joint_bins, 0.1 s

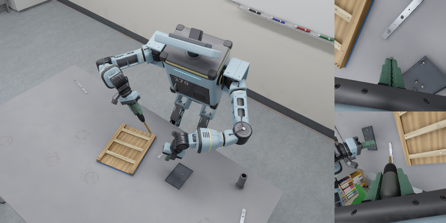R joints 96 47 -56 111 -79 82 61, 474 -134 1016, -1 57 -82, 0 -82 -57, 31. L joints 98 33 -83 91 -94 71 -102, 533 97 831, -1 -34 -94, -40 87 -31, 2. Torso joints 409. Base. Camera 1486 517 2212, -65 -30 -70, -48 87 7

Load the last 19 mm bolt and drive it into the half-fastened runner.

128 128 128 128 128 128 128 0 125 130 130 133 131 119 156 0 128 128 128 128
